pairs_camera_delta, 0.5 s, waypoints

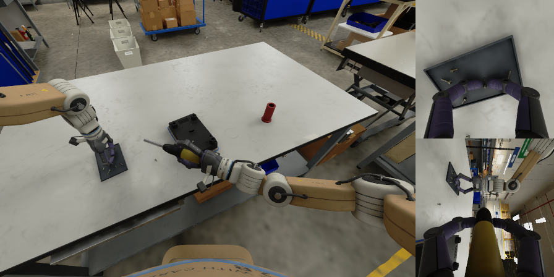R -101 35 515, -92 -31 22, 3 -63 -78, 23, tips 0 -21 129, 0 18 130. L -382 79 681, 0 64 77, -23 -75 62, 9, tips 0 13 129, 0 -12 130. Base. Head 0 50. Camera 575, 0 -64 -77

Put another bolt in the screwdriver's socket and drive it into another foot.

R: position x=+0 y=+0 z=+0 grip=-15 thumb thumb_x=+0 thumb_y=+19 thumb_z=-13 index index_x=+0 index_y=-29 index_z=-19 | L: position x=+0 y=+2 z=+2 rotation rx=-0.1 ry=+0.0 rz=+0.0 grip=-9 thumb thumb_x=+0 thumb_y=-6 thumb_z=-2 index index_x=+0 index_y=+7 index_z=-3 | base forward=+0 left=+0 turn_left=+0.0
